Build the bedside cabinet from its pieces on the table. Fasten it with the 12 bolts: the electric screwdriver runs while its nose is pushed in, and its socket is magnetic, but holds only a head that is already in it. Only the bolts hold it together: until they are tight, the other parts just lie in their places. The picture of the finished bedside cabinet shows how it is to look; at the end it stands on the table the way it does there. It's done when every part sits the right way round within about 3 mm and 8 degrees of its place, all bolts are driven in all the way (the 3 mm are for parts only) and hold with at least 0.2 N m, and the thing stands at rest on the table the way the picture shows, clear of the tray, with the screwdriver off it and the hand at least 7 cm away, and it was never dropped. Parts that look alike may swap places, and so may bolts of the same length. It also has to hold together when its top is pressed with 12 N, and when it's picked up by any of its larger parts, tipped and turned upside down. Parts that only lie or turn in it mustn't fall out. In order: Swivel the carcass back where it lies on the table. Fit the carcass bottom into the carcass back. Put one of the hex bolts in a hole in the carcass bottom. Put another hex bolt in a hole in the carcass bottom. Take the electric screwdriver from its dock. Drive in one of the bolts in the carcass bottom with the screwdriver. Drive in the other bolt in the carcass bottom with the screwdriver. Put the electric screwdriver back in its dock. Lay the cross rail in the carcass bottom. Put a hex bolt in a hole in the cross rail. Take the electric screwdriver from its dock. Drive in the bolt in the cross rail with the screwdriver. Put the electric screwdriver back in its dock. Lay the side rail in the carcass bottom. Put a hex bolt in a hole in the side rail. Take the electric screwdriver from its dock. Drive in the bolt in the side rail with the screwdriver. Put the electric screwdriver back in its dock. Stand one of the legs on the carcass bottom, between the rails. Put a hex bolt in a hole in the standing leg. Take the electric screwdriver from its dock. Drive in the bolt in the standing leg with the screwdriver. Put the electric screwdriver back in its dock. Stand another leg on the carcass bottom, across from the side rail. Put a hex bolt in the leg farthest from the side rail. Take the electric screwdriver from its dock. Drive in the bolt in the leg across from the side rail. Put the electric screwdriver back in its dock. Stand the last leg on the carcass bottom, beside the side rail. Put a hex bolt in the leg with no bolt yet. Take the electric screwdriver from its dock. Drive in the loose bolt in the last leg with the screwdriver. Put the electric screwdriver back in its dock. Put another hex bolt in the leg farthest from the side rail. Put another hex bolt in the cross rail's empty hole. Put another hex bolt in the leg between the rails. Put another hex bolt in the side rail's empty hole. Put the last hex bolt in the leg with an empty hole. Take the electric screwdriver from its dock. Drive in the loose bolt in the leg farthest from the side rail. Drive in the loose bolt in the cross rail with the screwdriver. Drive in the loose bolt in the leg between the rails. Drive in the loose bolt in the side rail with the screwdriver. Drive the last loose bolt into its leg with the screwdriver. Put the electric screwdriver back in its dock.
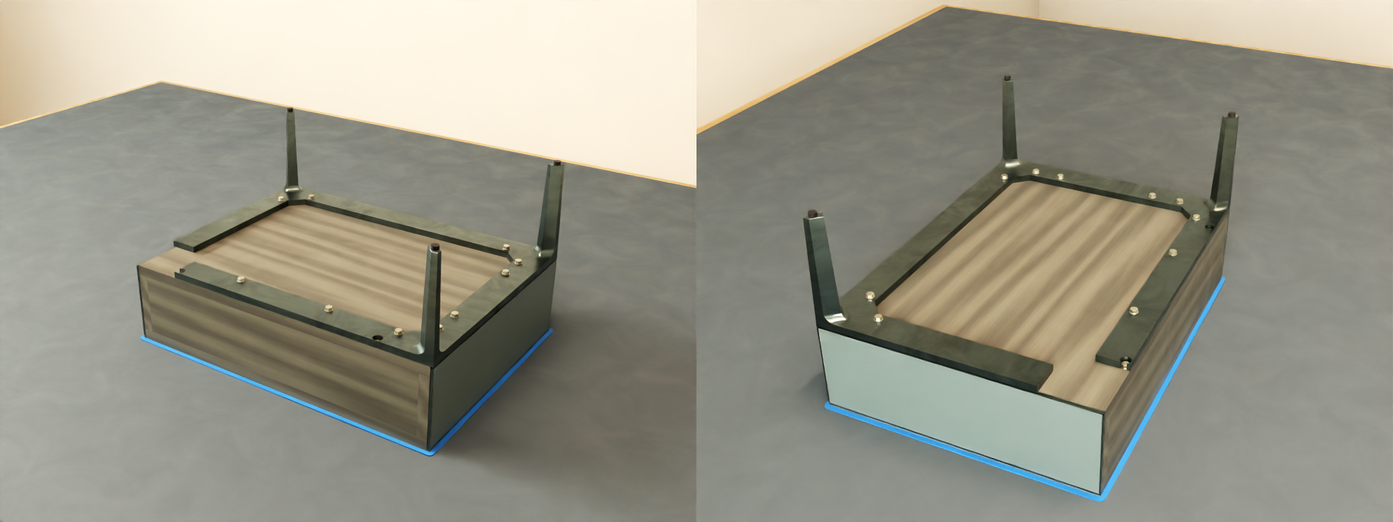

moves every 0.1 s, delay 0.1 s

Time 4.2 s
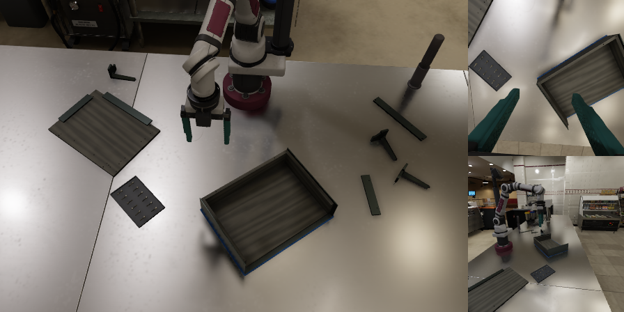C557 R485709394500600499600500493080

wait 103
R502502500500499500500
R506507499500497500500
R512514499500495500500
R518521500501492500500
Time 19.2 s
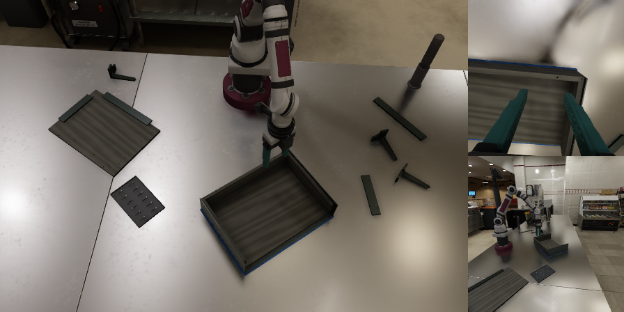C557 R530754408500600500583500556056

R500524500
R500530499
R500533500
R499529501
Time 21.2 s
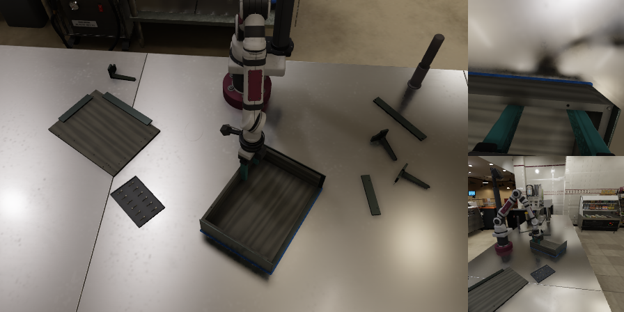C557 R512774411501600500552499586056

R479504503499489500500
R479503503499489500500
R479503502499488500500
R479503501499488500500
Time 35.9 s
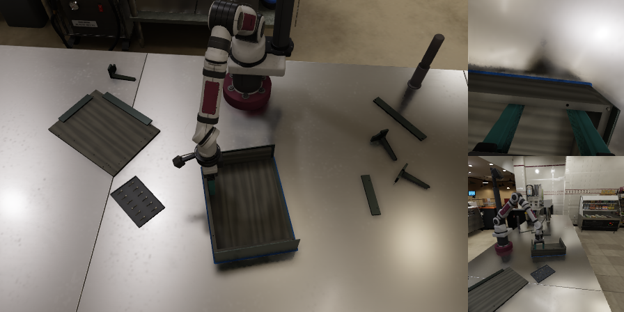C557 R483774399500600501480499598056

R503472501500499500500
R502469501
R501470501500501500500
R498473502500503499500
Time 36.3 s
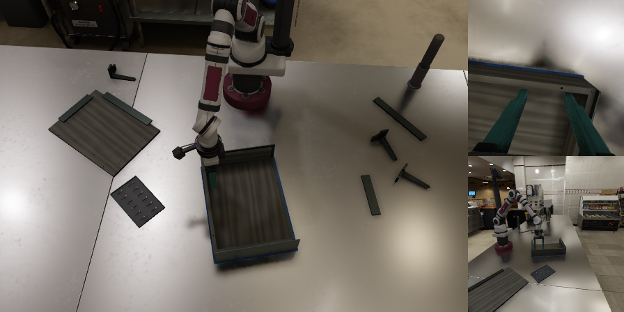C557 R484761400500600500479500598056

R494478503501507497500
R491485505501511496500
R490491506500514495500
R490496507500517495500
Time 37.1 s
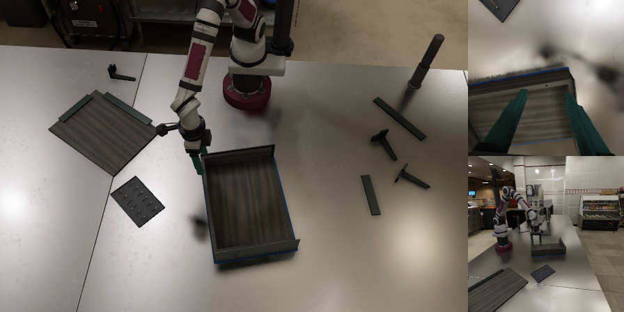C557 R477752405512599497518501598056

R488499509500519495500
R488500508500519495500
R489500508500519495500
R489499508500518495500
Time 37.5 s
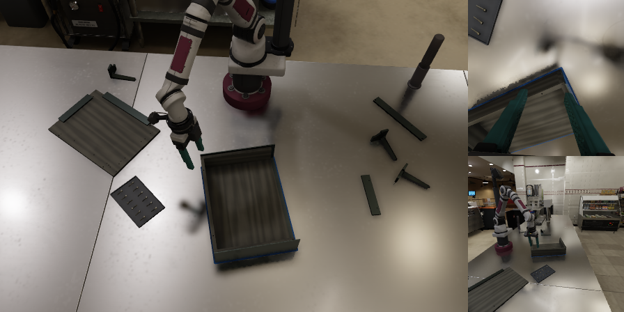C557 R472752408518598492544499590056

R489499508500518495500
R489500508500518495500
R489501508500519495500
R488501507500519495500
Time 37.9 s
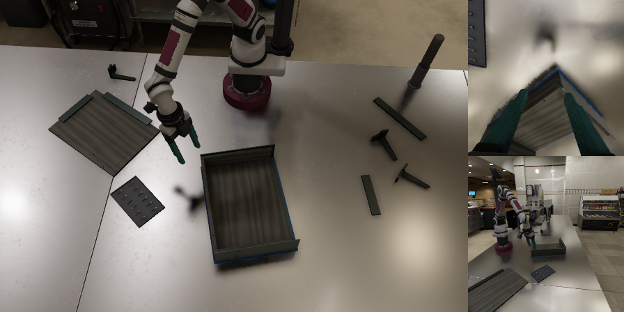C557 R468752411522597487564496577056

R488500507500519495500
R488499507500518495500
R487500508499518495472
R486500508499519495500
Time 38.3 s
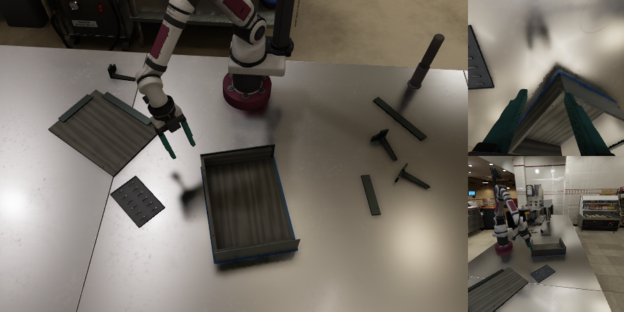C557 R462752415526594479583490554056

R486500507500519495500
R486500507500519495500
R487501508500519495500
R487501509500518495500
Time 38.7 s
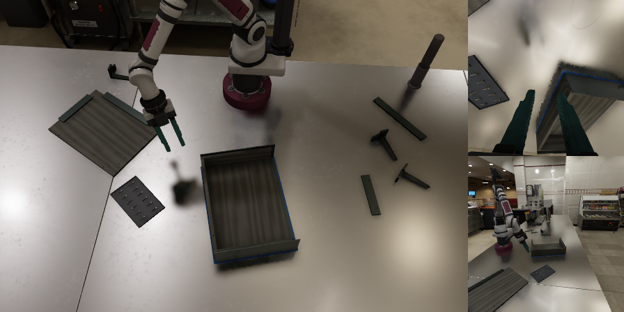C557 R457752417526592472593484533028

R486500510499518495500
R485500510499519495500
R484501510500519495500
R484501510500518495500
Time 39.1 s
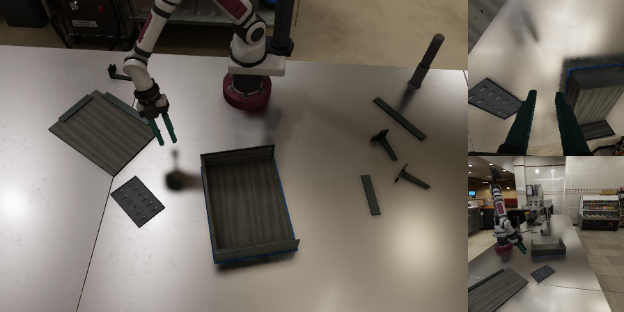C557 R451752422524590463597476503028

R484500511499518496500
R485500511499519496500
R485500510499519495500
R486500510499519495500
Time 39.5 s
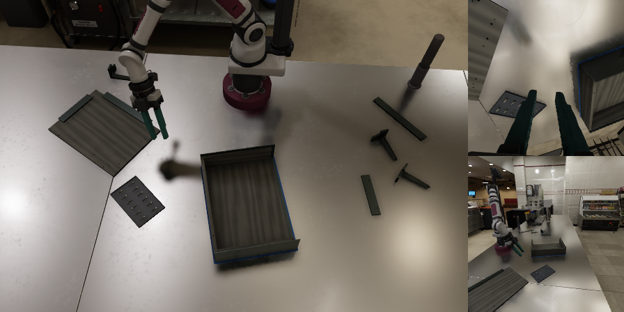C557 R444752426519588456592469478028

R486501511499518495500
R486501513499518495500
R485501514499519495500
R484501514499519495500
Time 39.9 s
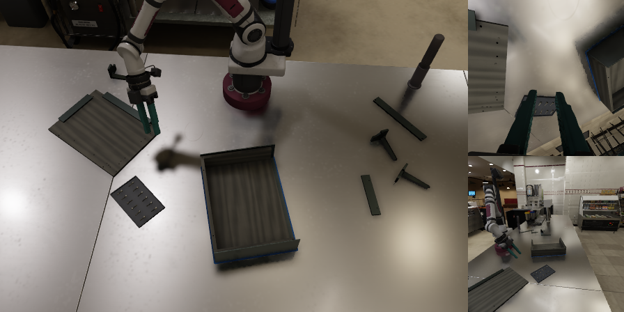C557 R438752431513585449580461455028

R484501515499518495500
R485502516498518495500
R486502518498519495500
R486502518498519495500
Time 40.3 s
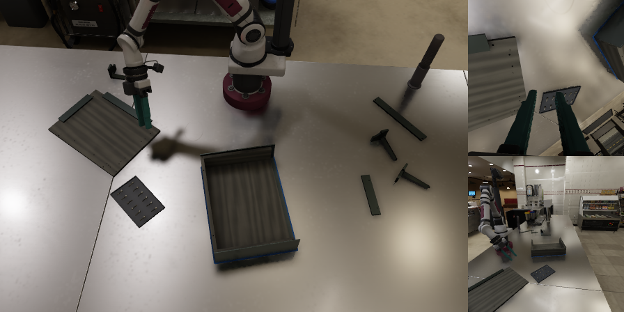C557 R431753438505583444562454437028

R486502516499519495500
R486502517499519495500
R486502519498518495500
R487502520497518495500
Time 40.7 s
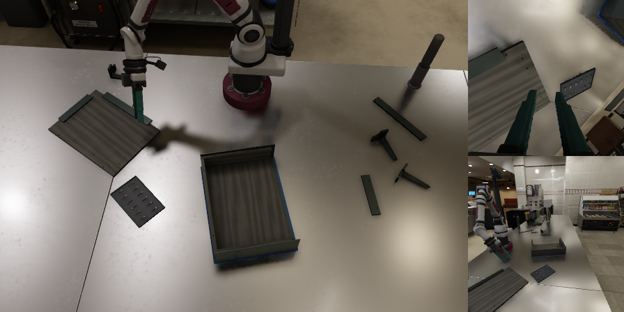C557 R426754445496581442539448424028

R488503519498519495500
R488503520498519495500
R488504521498518495500
R489504523497518495500
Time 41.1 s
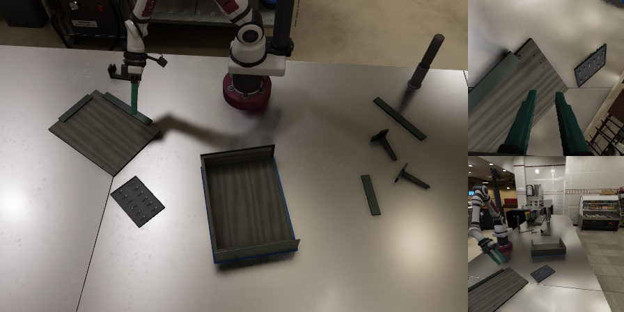C557 R421755453487580441517443419028

R490504523497519495500
R490504523498519495500
R489505523498519495500
R490505525497519496500
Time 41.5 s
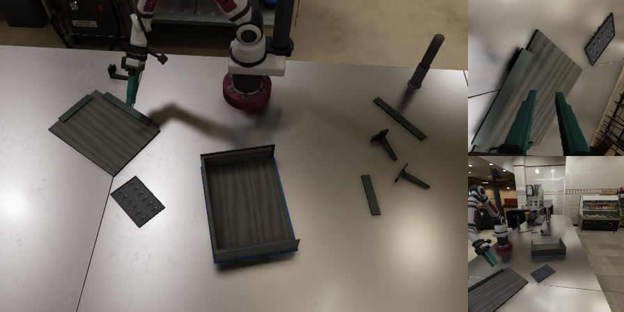C557 R416756464476579443487439422028

R491505526497518496500
R492508524497517496500
R493511520498516496500
R494514515498513497500
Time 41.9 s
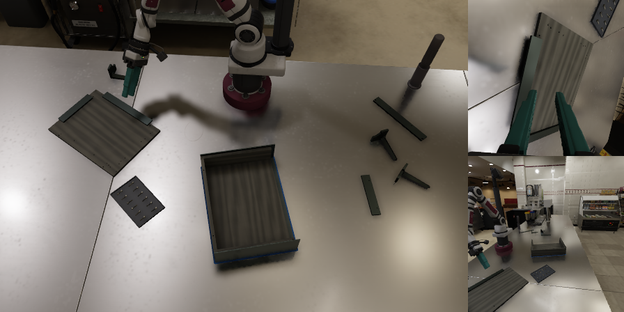C557 R413759473468577445467437430028

R494516509499509498500
R494515504500505499500
R497512500
R499507499500501500500
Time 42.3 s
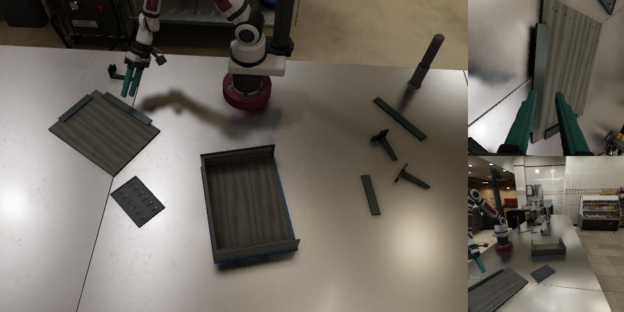C557 R410765477463577449455437437028

hold
hold
R500500500
hold
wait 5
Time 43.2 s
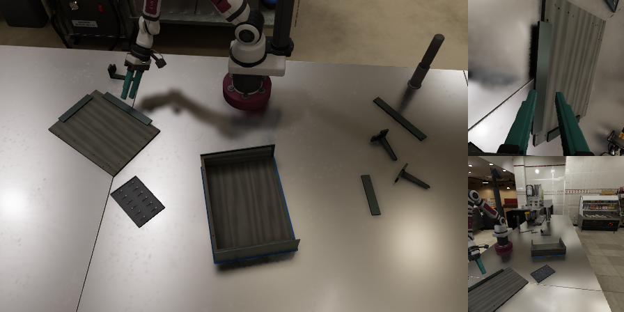C557 R410767477463577449455437437028

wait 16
R499501500
R498507499
R496514497500499499500
R496516496
R497515497501500500500
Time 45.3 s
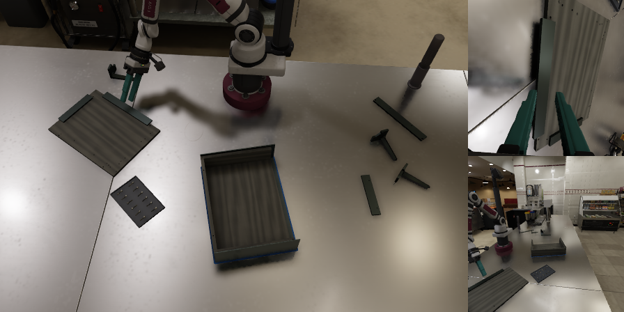C557 R408771476464578448455437437028

R499511498
R500506498
R500503499
R500502500
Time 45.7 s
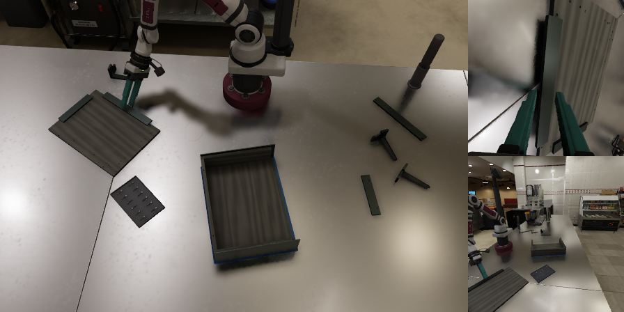C557 R408775475463578449455437436028

hold
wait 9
R499500500
hold
R498500498
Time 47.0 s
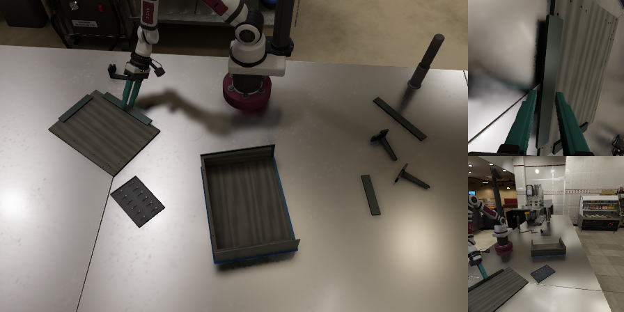C557 R408775475463578449455437436028

R498499497499500500500
R498499497498500502500
R498499498497500503500
R498499498496500503500
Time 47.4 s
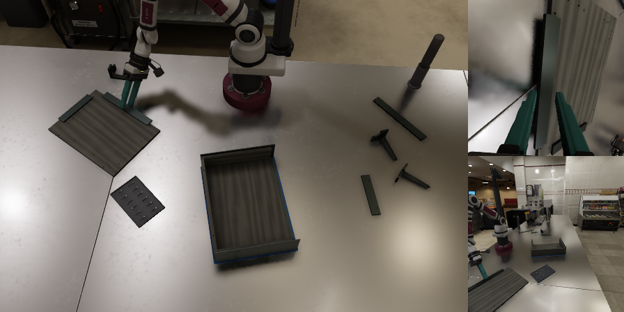C557 R407775474462577448456436438028

R498499497495500503500
R498499497496500503500
R498499497496500503500
R497499497496500502500
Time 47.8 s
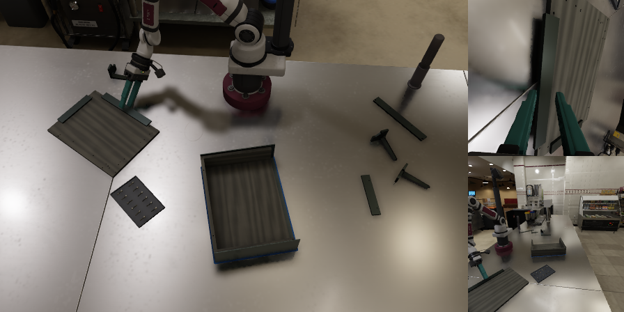C557 R407774473460572444458431441028

R498499496497500502500
R498499496497500502500
R498498496496500502500
R497498497496500503500
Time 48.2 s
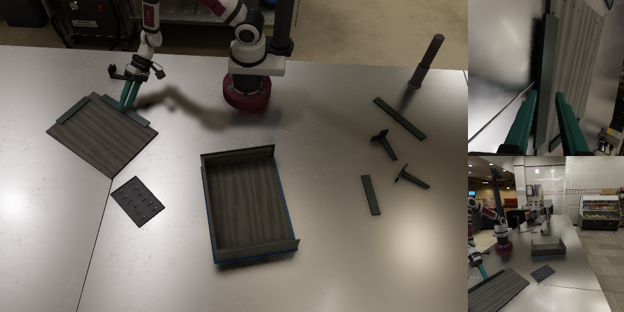C557 R406774472457568440460427445028

R497499498496500503500
R498499497495500504500
R498498496494500504500
R497498496493500505500
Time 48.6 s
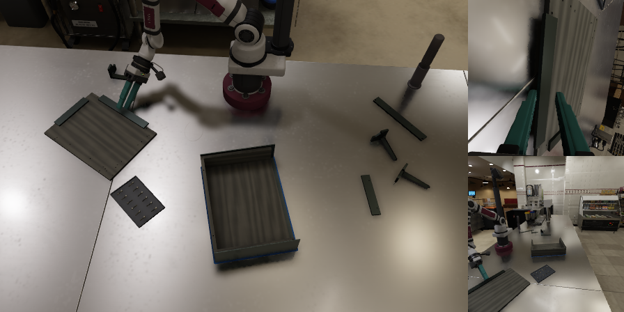C557 R405774470454562436464421450028

R497497496492500506500
R497496495490500507500
R497496495488500508500
R497495495487500509500
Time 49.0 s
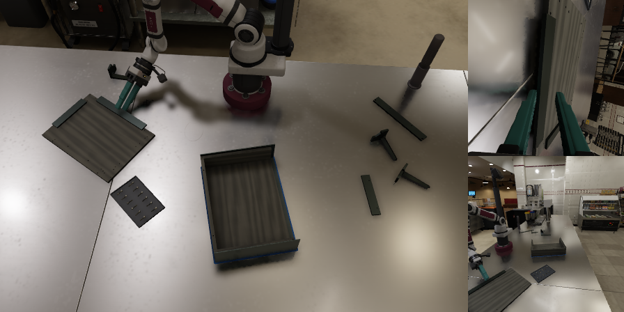C557 R403772468449549429472413460028

R496494496486500510500
R497493496486500510500
R497492496486500509500
R496490496487500509500
